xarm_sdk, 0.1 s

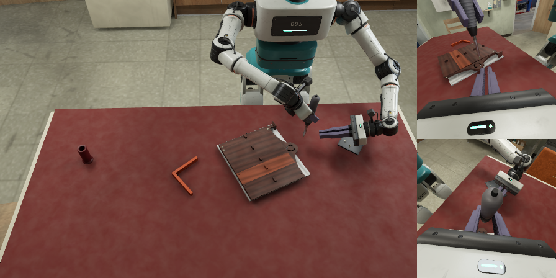R 505 41 210, -26 60 -76, 92 39 0, 31. L 499 111 85, -13 -93 -34, -99 14 0, 8. Base. Camera 1405 -359 1235, -61 -1 -79, 0 100 -2
right.set_servo_cartesian([504.6, 40.7, 209.9, -179.9, -40.8, 113.0])
right.set_gripper_position(206)
left.set_servo_cartesian([499.4, 111.4, 84.8, -179.4, -70.0, -98.7])
left.set_gripper_position(55)
base.move(0.0, 0.0, 0.0)

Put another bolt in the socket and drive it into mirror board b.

right.set_servo_cartesian([511.7, -2.6, 205.8, -179.9, -40.8, 102.1])
right.set_gripper_position(2)
left.set_servo_cartesian([490.5, 134.6, 83.4, -179.8, -61.0, -109.9])
left.set_gripper_position(60)
